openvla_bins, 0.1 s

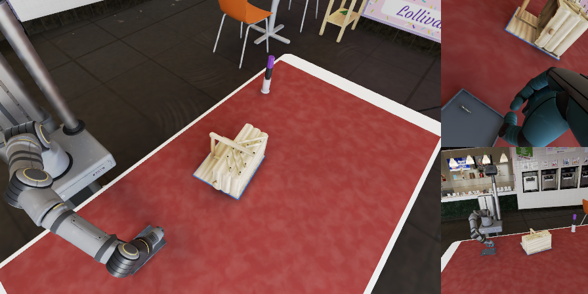R -225 308 858, -25 48 84, 68 -52 51, 0, tips 15 31 90, 15 49 92, 6 36 62. Base. Camera 946, 1 -61 -79

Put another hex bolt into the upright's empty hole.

120 141 129 128 127 126 0 128 128 128 128 128 128 128 128 128 128 128 128
